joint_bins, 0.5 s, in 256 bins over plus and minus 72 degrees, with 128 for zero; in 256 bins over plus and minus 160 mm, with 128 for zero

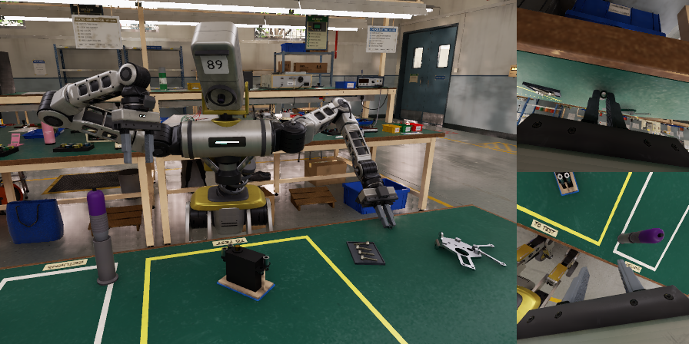R joints 142 64 -98 129 -61 100 18, 306 -230 1029, 24 1 -97, 72 -67 18, 52. L joints 68 135 -112 129 -109 1 -174, 241 501 776, 76 8 -64, -9 100 1, 13. Torso joints 275. Base. Camera 1174 -16 1234, -95 10 -28, 11 99 -1

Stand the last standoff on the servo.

128 128 128 128 128 128 128 120 109 130 154 134 127 130 146 22 127 128 128 128
